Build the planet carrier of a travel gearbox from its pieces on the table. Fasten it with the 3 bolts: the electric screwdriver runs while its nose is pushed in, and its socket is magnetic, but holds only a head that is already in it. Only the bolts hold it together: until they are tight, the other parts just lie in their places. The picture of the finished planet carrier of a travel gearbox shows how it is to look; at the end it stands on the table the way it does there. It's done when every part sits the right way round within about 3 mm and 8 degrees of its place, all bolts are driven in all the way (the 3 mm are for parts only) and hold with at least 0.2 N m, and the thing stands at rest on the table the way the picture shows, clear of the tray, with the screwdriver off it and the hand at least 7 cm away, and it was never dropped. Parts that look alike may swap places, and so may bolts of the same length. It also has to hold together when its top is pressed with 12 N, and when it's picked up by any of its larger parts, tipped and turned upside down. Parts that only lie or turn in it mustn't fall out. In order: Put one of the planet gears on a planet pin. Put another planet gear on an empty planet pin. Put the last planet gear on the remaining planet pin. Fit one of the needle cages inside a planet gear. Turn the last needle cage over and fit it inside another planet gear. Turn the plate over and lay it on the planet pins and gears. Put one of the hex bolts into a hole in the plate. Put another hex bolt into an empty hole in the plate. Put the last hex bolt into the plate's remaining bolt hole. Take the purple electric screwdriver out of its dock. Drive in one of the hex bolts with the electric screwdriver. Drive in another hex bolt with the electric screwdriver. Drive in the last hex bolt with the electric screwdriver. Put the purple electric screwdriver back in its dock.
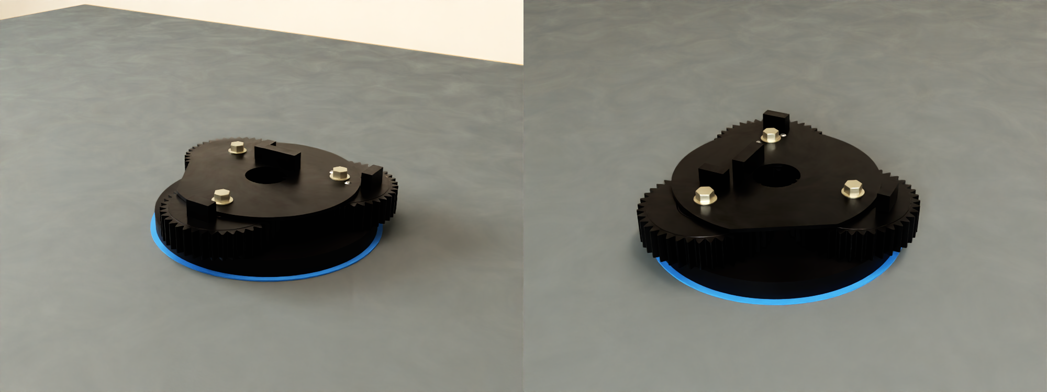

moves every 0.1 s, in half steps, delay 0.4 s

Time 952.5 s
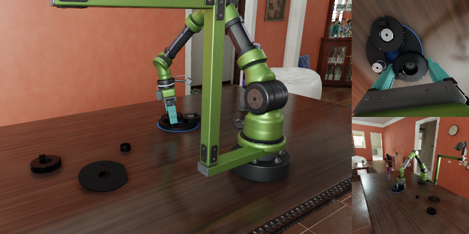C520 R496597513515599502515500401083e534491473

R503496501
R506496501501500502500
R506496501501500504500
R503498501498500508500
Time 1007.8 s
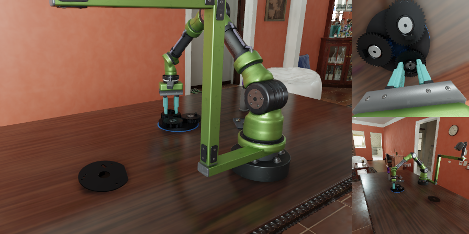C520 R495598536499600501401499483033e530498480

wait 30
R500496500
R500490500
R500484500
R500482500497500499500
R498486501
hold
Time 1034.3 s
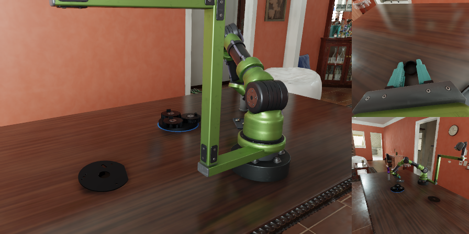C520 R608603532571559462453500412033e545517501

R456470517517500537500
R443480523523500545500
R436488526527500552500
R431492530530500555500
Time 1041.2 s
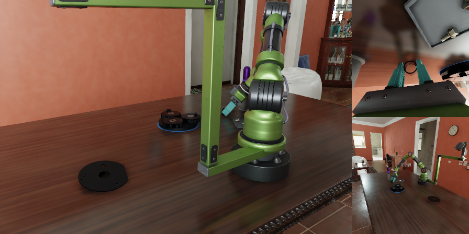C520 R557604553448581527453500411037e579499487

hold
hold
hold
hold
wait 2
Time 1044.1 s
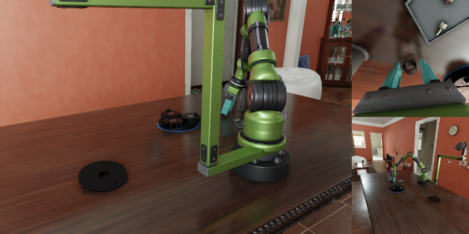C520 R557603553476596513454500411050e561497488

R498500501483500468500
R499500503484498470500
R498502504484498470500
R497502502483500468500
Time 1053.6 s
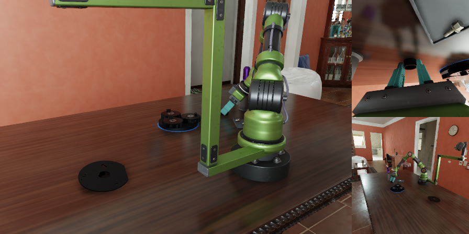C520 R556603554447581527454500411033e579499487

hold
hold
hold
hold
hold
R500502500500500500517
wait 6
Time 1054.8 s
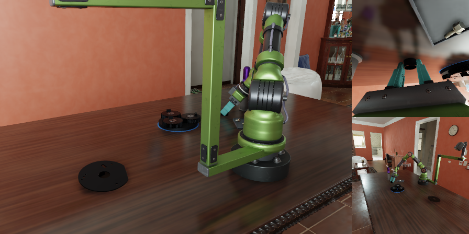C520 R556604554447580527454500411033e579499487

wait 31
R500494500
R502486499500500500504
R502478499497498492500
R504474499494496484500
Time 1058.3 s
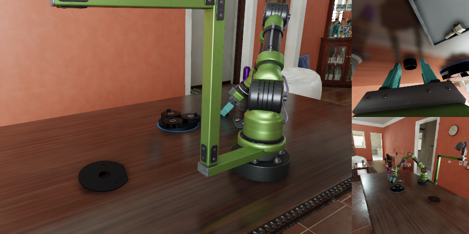C520 R556604554447581527454500411050e579500487

R506482498489494473500
R511494495485490460508
R513500494480488453500
R514500496479488454500
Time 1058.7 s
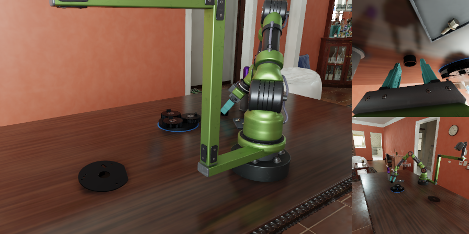C520 R556600554452584525456501410050e576496485

R512500497482490459500
R511498498485492467500
R508498497489494476500
R506500498492496484500
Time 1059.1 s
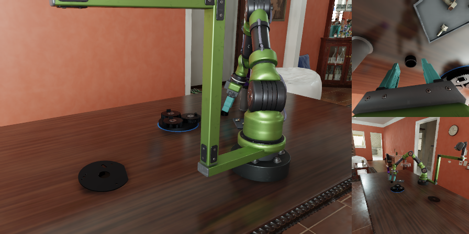C520 R559599553480597510464502407058e561496487

hold
R500500500
hold
hold
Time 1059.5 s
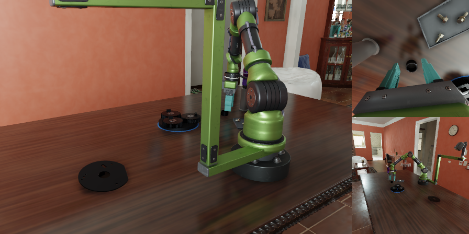C520 R561599553498600501468501405058e554497488

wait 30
R498500501499500498495
R492504503
R485510503500498500488
R480518506
R480522506
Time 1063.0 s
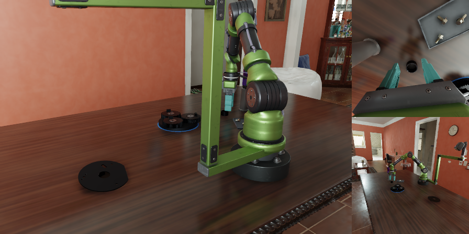C520 R561599553500600500469500405058e552498488

R486522504
R496518501
R500510500
hold
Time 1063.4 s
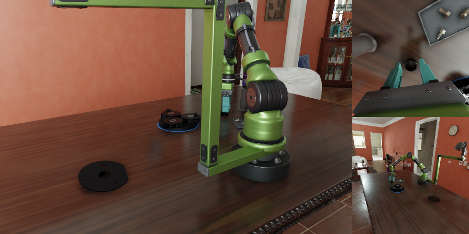C520 R557602554500600500470500405046e551499490

hold
R500500500500502500460
R500500500500500500460
R500500500500500500460
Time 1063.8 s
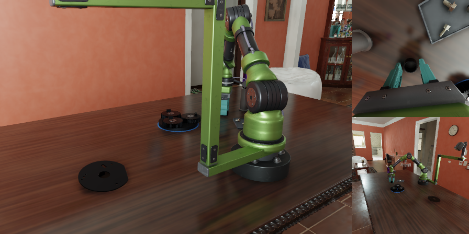C520 R556605554500600500470500405046e550501491

hold
R500500500500500500463
hold
hold
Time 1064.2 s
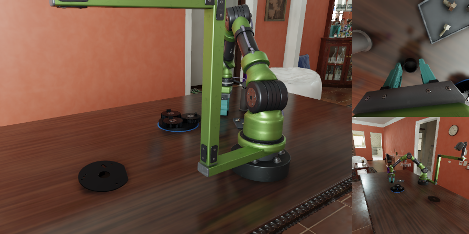C520 R556605554500600500469500405037e550501491

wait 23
R500496500
R500486500
R497470499e493486486
R492450496
R480442485503494501500
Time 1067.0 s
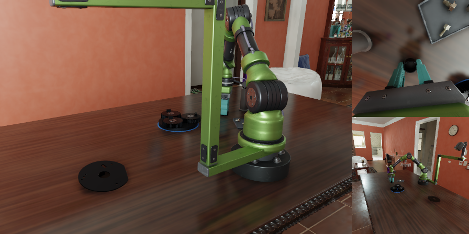C520 R556605554500600500469500405033e550501491

R454452468508486502500
R431468455513480501500
R420478445513476498500
R416482443513476498500
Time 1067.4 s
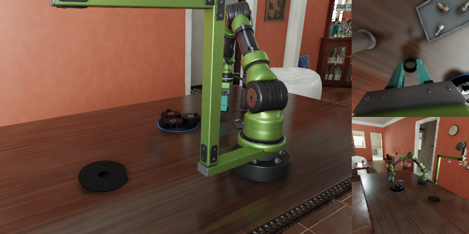C520 R555598554500600500469500405033e549498488

R413484443514476500500
R414488444515478497500
R417492445515478497500
R428498450512480497500
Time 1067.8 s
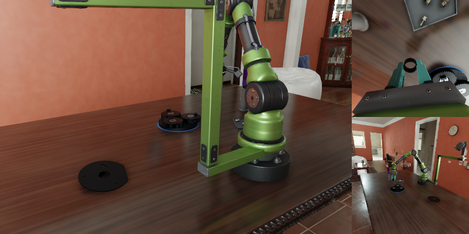C520 R540590543499599510485510402033e545486472

R444510460509484499500
R462520475506488498500
R482522488
R495518496
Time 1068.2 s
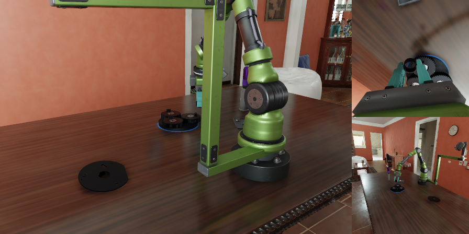C520 R523587532498598520501520402033e543482462

hold
hold
hold
hold
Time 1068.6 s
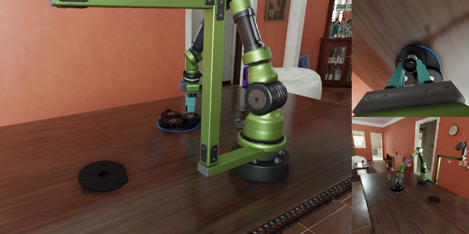C520 R515591525498597525510525404033e540482459

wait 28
R500504500501500502500
R500510500
R503512501
R503510501
R503508501
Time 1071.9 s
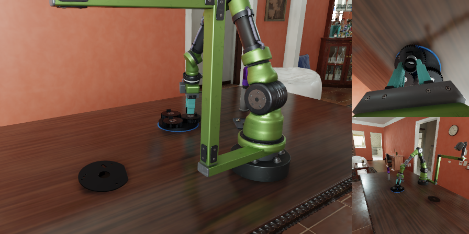C520 R515592525498597525510525404033e540482460

R503506501
R503504501
R503504501
hold
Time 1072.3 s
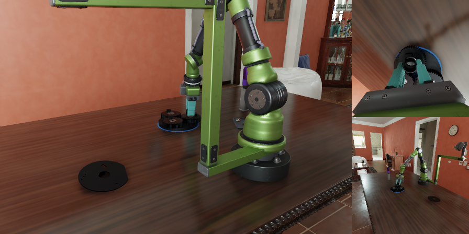C520 R515594526497597525509525404033e539483461

R500502500
R498502501
R499502503
hold
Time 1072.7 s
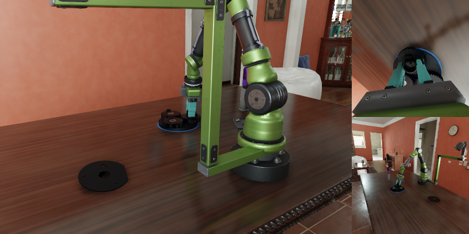C520 R516595526497597525509526404033e539483462

hold
R500500500
R499500498
R499502498500500500500
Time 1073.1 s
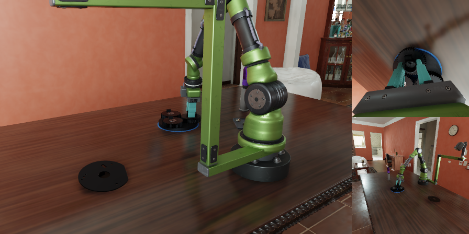C520 R516596526497597525509525404033e539484462

R500502500496500501500
R500502500490500499500
R499502503490500499500
R499502503490500499500
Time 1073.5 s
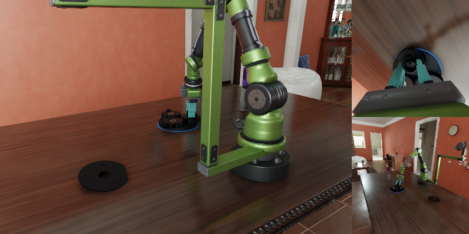C520 R516596526497597525509526404033e539484462

R499502503488500501500
R499504503490500499500
R499504503492500498500
R500504500492500498500
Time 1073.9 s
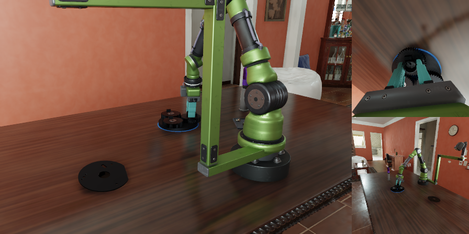C520 R516596526498598518509518402033e539485465

R500506500493498500500
R500506500491500501500
R500504500490500499500
R500502500490500499500
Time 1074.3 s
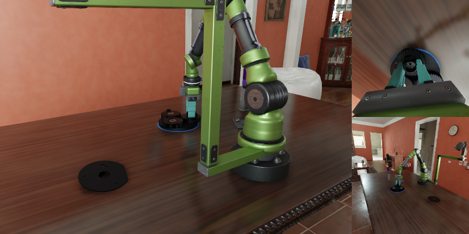C520 R516597526499600510510510401033e539486468

R500502500492500498500
R501502502494500499500
hold
hold
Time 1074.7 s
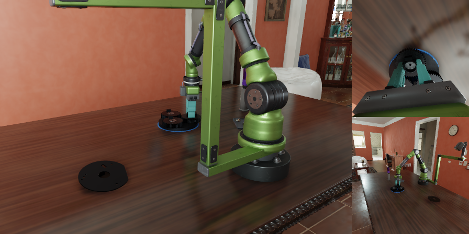C520 R516598526499600504510504401033e539488470

hold
hold
R500500500500500500514
R500500500500500500511e492500496
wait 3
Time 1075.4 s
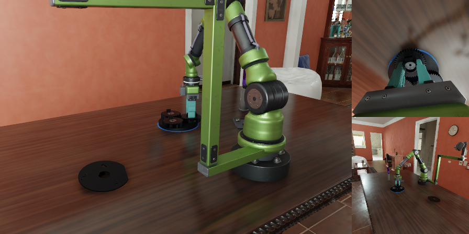C520 R516598526499600500510500400033e538489472

hold
hold
hold
hold
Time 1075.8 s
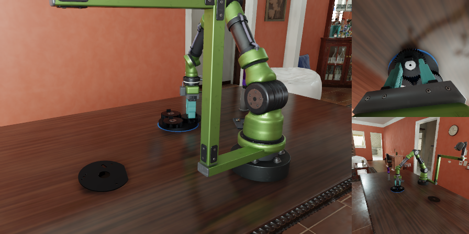C520 R516598526499600500510500400044e537489472

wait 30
R500498500500500500485
hold
R501498502499500498500
hold
hold
R500502500
R499506498
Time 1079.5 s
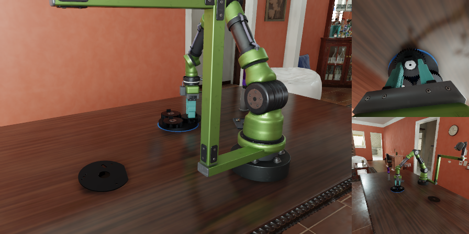C520 R516598526500600500510500400029e537489472

R499506498
R500504500
hold
hold
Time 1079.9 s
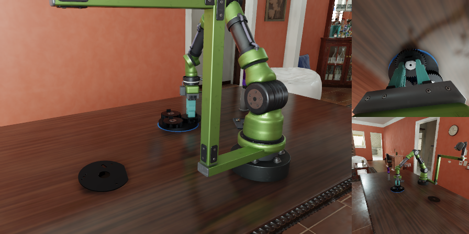C520 R516598526500600499510499400029e537489472

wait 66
R500502500
R500492500
R497480495
R486466483499496498500
R472462466497492495500
R453470447493488493500
R441482434491484489500
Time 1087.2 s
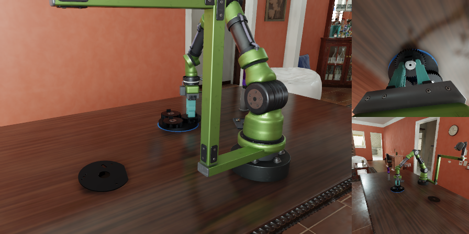C520 R515596526500600500510500400029e538488471

R435490425491482489500
R433494422489482491503
R432496420487482492500
R434496419487482492500
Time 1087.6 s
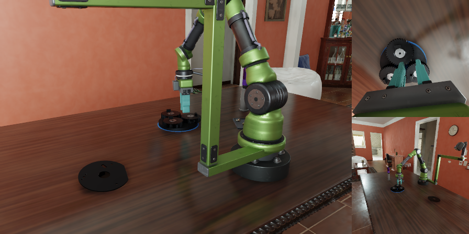C520 R508590517504600496517495402029e537486466

R435496421487482492500
R433496422487482492495
R433496422487482492500
R433498422486482493494
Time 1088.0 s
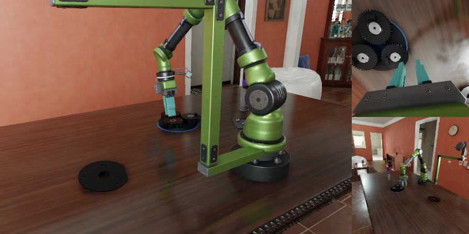C520 R493589500513599489530486406029e531486461

R433500422486482493500
R433500422486482493500
R433500422486484493500
R432500420484484494500
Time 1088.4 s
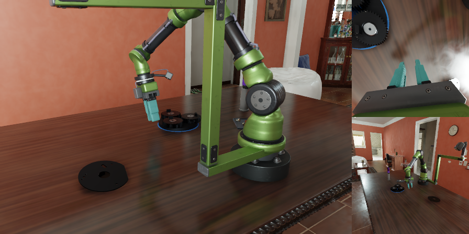C520 R479588482521596482541475412026e523489459

R432500420485484496500
R430500421485484496500e443550480
R430502421482484495500
R433504422482484495500
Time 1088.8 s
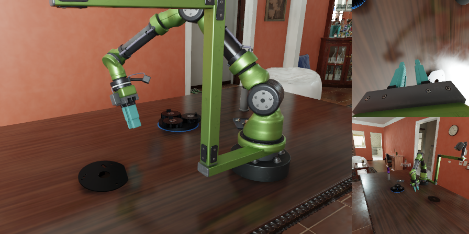C520 R464587465530592475550463422026e513496458

R434506424483484497500
R440508429486486497500
R452518443489490498500
R466526460490492499500
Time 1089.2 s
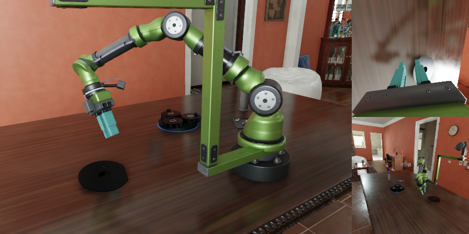C520 R449588447537587468557451434026e501507454

R481524479
R491518494
R497510499500500500500
hold
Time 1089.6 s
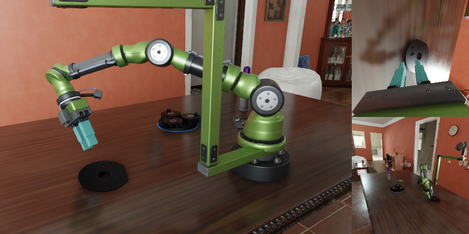C520 R437591433543583464562444445026e489525448

hold
hold
hold
hold
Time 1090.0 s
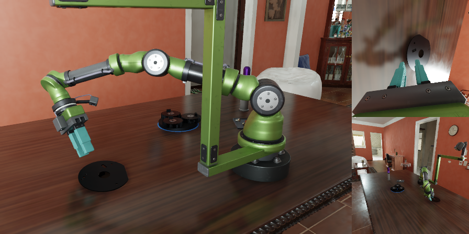C520 R436594431544582463562443447026e487532447

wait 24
R501504497
R506512494
R509518492
R511520491
R511522491
R511522491
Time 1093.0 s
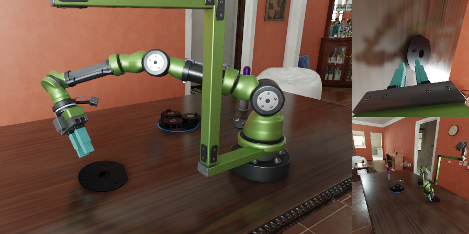C520 R436595430544582463563443447026e487531447

R511520491
R512520489
R512506489
R511482491
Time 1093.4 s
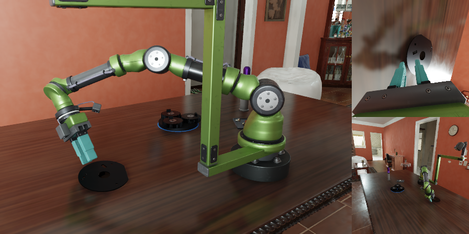C520 R439600428544582463562443447026e488529447

R511466491
R512460489
R512460489
R512462489
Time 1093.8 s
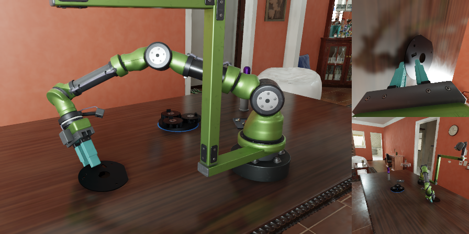C520 R441601426544582463563443447027e488527447

R516464487
R517466486
R519468485
R519470482
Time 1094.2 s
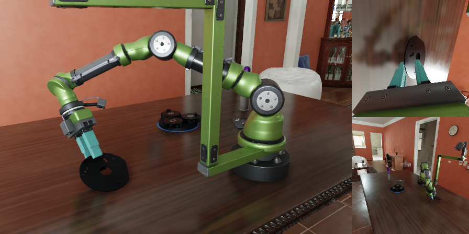C520 R444592424543582463563443447027e492518446

R518472483
R514478486
R509486492
hold
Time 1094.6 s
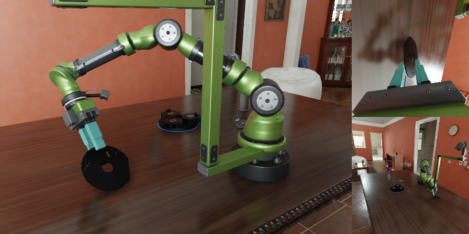C520 R447586421543582463563443447027e495513446

hold
R500500500500500500474
hold
hold
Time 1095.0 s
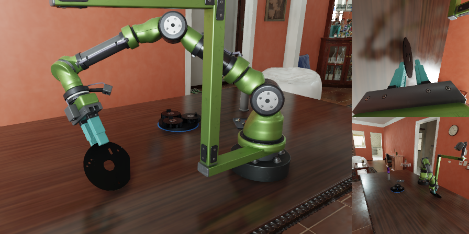C520 R450582419543582463563443447026e498508445

hold
hold
hold
hold
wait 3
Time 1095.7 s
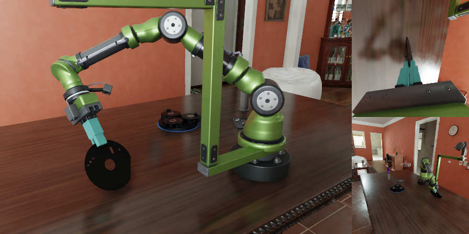C520 R450582419543582463563443447003e498508445

hold
hold
hold
hold
